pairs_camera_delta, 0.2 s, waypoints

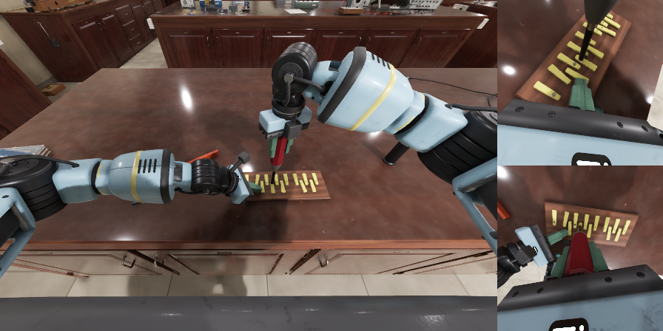R 83 -42 467, 0 65 76, 93 -29 25, 33. L 29 78 567, 66 24 71, 38 71 -60, 0. Base. Head 0 50. Camera 511, 0 -64 -77

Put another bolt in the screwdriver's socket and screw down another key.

R: position x=+1 y=-1 z=-2 rotation rx=-0.2 ry=+0.2 rz=-0.1 grip=-33 | L: position x=+0 y=+2 z=+4 rotation rx=-0.1 ry=-0.5 rz=+0.4 grip=+1 | base forward=+0 left=+0 turn_left=+0.0
